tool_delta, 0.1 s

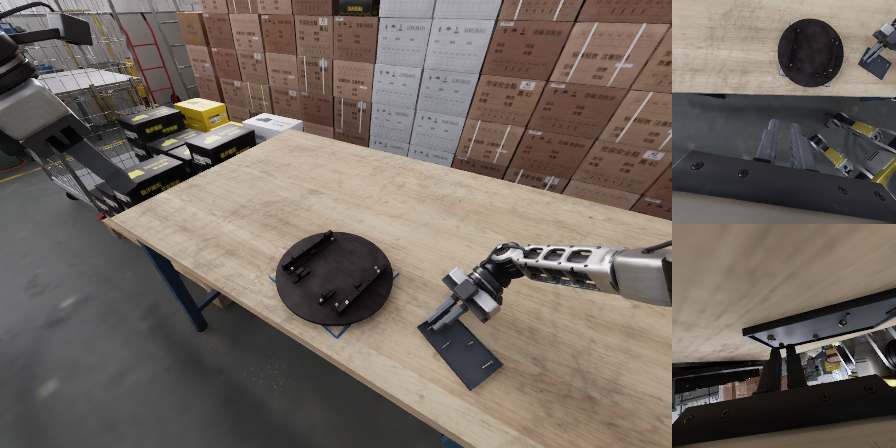R 223 546 310, -72 60 -34, 43 0 -91, 9. L -279 173 297, 22 94 25, 73 0 -68, 17. Base. Head -13 40. Camera 568, 0 64 77, 100 0 0

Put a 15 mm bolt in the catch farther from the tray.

R501502500505500504501 L500500500500500500500 B500500500
